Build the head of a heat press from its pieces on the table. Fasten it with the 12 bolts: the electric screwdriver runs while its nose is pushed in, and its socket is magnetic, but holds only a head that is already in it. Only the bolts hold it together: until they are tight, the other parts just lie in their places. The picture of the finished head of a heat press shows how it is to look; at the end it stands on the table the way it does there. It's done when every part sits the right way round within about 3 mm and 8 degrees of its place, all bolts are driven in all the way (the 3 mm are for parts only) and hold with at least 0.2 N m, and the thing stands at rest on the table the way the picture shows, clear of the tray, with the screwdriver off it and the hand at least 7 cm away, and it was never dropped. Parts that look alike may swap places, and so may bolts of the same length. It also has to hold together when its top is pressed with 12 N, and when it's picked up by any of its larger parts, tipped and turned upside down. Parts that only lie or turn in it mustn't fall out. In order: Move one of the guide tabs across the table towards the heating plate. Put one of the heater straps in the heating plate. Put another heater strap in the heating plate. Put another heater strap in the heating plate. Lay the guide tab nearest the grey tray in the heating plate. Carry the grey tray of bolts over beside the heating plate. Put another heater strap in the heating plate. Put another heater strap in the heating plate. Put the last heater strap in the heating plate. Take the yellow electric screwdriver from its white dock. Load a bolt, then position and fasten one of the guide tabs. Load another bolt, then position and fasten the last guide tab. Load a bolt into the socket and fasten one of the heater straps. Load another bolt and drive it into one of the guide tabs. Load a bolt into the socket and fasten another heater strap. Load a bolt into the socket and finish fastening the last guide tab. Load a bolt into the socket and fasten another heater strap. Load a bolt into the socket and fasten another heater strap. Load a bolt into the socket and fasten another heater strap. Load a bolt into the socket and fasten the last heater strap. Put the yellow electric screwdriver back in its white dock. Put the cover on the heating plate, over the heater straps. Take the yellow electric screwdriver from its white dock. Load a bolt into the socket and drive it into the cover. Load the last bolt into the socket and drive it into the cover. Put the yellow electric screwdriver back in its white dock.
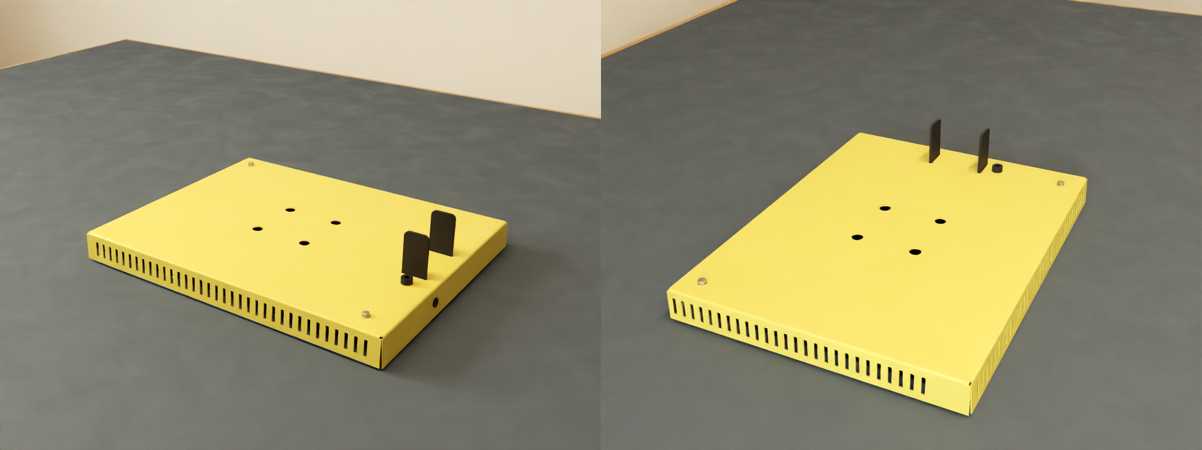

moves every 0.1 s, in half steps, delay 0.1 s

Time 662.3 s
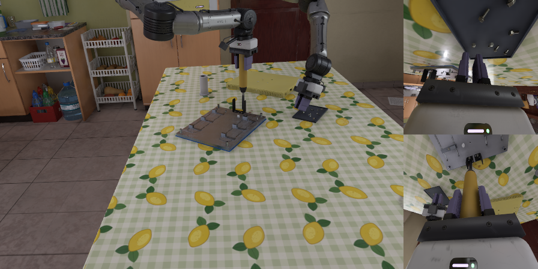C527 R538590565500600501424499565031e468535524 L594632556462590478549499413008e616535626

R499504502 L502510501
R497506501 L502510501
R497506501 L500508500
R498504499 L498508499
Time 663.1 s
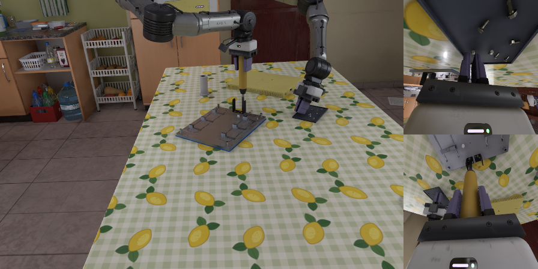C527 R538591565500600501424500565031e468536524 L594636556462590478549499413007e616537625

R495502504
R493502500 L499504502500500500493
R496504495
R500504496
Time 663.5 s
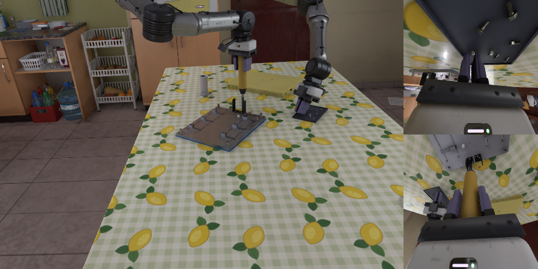C527 R538591565501600500424501565031e467536524 L594636556462590478549500413008e615538625

R503504499
R502502504
R498504503
R496506502
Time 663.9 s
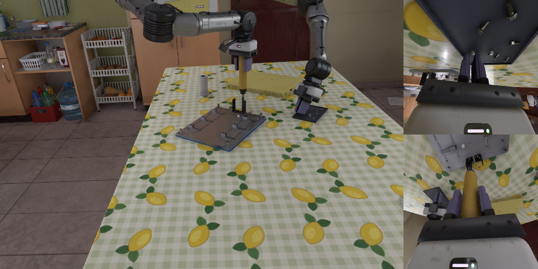C527 R538591565500600501424500565031e468537524 L594636556462590478549499413008e615538625

R497508501
hold
R500506500
hold
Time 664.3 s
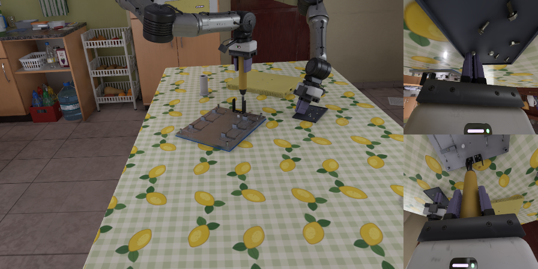C527 R538592565501600501424500565031e468537524 L594636556462590478549500413002e615538625

hold
hold
hold
hold
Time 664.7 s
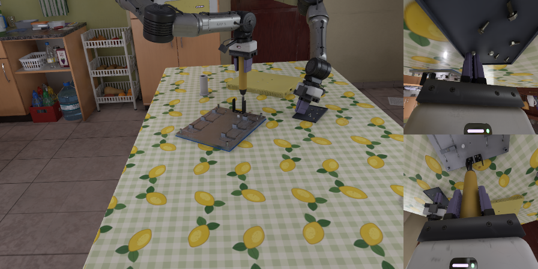C527 R538592565500600501424500565031e468537524 L594636556462590478549499413002e615538625

hold
hold
hold
hold
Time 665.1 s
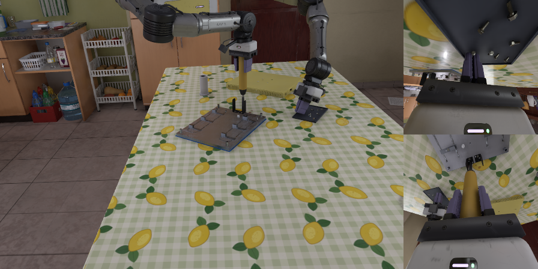C527 R538592565500600501424500565031e468537524 L594636556462590478549499413002e615538625

hold
hold
hold
hold
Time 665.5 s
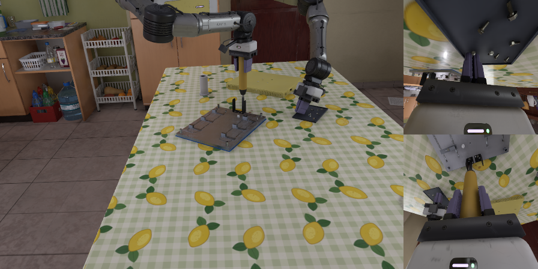C527 R538592565500600501424500565031e468537524 L594636556462590478549499413002e615538625

hold
hold
hold
hold
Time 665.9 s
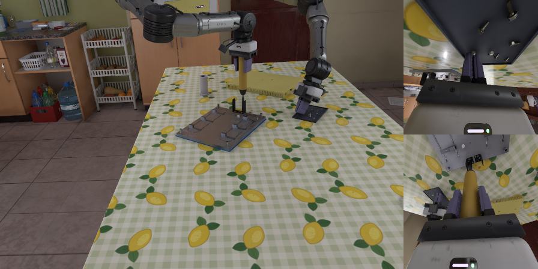C527 R538592565501600501424500565031e468537524 L594636556462590478549499413002e615538625

hold
hold
hold
hold
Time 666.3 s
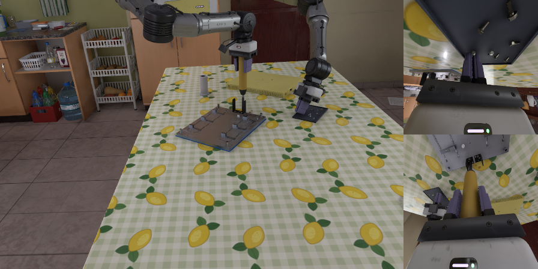C527 R538592565501600501424500565031e468537524 L594636556462590478549499413002e615538625

hold
hold
hold
hold
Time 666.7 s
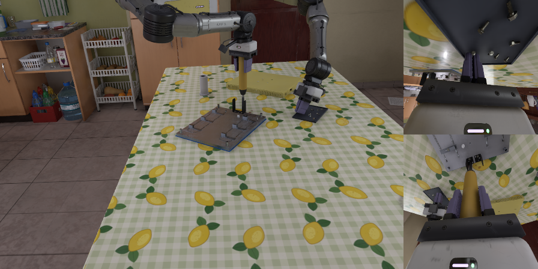C527 R538592565501600501424500565031e468537524 L594636556462590478549499413002e615538625

hold
L500502500
R497508501 L500496500
L500488500
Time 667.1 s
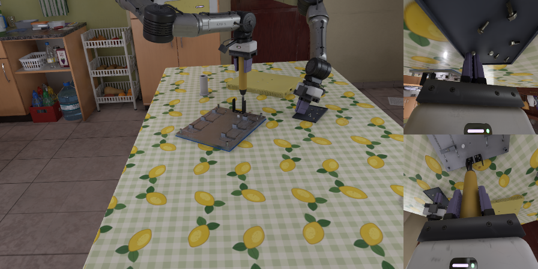C527 R538592565501600501424500565031e468537524 L594636556462590478549499413002e615538625

R497508501 L499478502
L497474501498506499500
R497508501 L494476499492518498500
R497508501 L488482493483532497500
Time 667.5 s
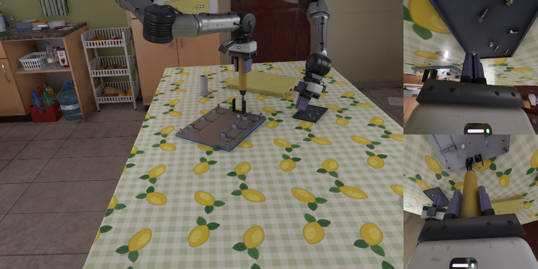C527 R538592565501600501424500565031e468537524 L594631556462590478546498411002e617535626

L481486486476548497500
R499508502 L475488480468562495500
L471484478459574491500e499518506
L467482478452580487500
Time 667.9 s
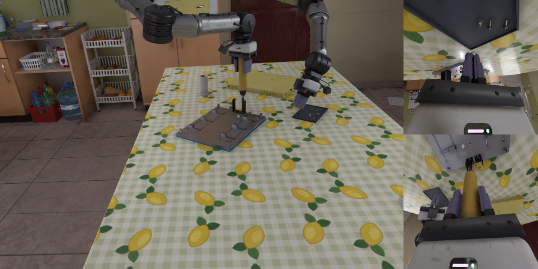C527 R538593565501600501424500565031e468537524 L590628553457587476510478403002e617537628

L466480475447582487500
L464482474446582486500
R499508502 L465482472446582486500e493526500
L467480473442580484500
